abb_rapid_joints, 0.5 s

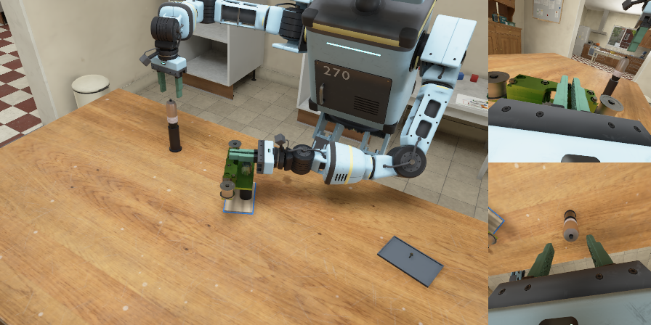R joints 130 79 -103 99 -86 93 -160, 443 -500 240, 0 -1 -100, 0 -100 1, 59. L joints 62 5 -68 81 -44 -4 -98, 528 -194 153, 49 -87 4, -87 -49 1, 8. Torso joints 434. Base. Camera 1327 321 861, -68 -40 -61, -53 85 3
T_ROB_R: MoveAbsJ [130.4,79.1,-102.7,98.8,-86.4,93.2,-160.4], vmax, fine, tool0;
T_ROB_R: g_MoveTo 59.1;
T_ROB_L: MoveAbsJ [62.5,5.3,-68.0,81.0,-44.0,-3.7,-98.5], vmax, fine, tool0;
T_ROB_L: g_MoveTo 8.3;
Set_torso [433.8];
Set_base [0.0,0.0,0.0];

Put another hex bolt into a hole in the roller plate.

T_ROB_R: MoveAbsJ [130.5,79.0,-102.7,98.7,-86.4,93.2,-160.4], vmax, fine, tool0;
T_ROB_L: MoveAbsJ [58.8,3.8,-63.7,80.3,-47.2,-0.9,-100.2], vmax, fine, tool0;
T_ROB_L: g_MoveTo 0.3;
